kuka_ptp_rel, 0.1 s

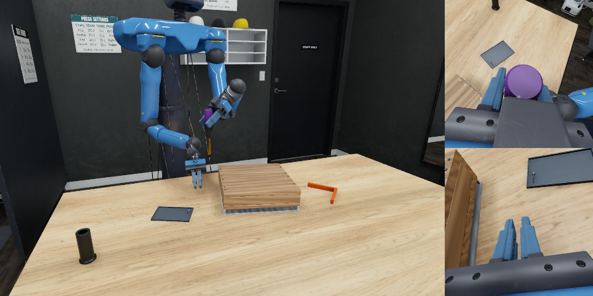R joints -10 -17 103 -45 -53 -111, 460 -277 812, 64 -46 -61, -63 -77 -8, 12. L joints -33 29 97 46 -98 -49, 458 -217 1085, -14 -76 -63, -98 17 0, 41. Torso joints 704. Base. Camera 1286 -963 1317, -67 68 -30, 72 70 -1

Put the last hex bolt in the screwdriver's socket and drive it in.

R: PTP_REL {A1 4.73, A2 2.36, A3 0.37, A4 8.66, A5 -3.33, A6 -8.19}
L: PTP_REL {A1 0.99, A2 -2.86, A3 3.62, A4 -1.31, A5 0.61, A6 1.78}
L: GRIP(30.9)
